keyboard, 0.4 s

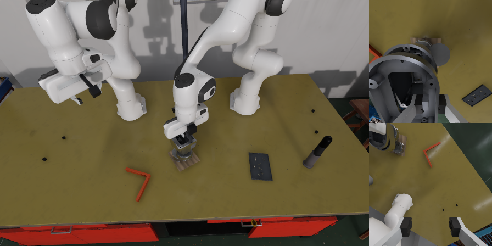R -343 422 520, 0 100 0, -69 0 -72, 56. L -18 679 556, 0 100 0, 85 0 52, 21. Camera 884, -3 74 67, 100 4 0

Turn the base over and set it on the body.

L> a4 f8 w8 x20
